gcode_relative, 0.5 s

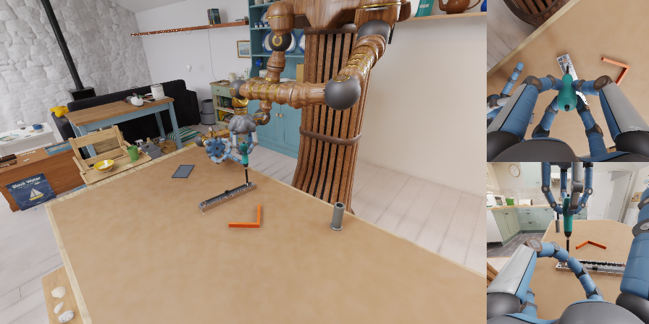R 547 -228 159, 9 100 1, 70 -6 -71, 4, tips 0 -12 163, 146 0 157, 0 12 163, -140 0 163. L 561 -84 237, -1 1 -100, -19 98 1, 29, tips 0 23 178, 25 0 178, 0 -26 177, -24 0 178. Base. Camera 1251 656 737, -59 -64 -49, -71 70 -7

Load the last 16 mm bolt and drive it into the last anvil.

T2 G91 G1 X0.0 Y1.1 Z-6.4 A0.0 B0.0 C0.0 S14.8
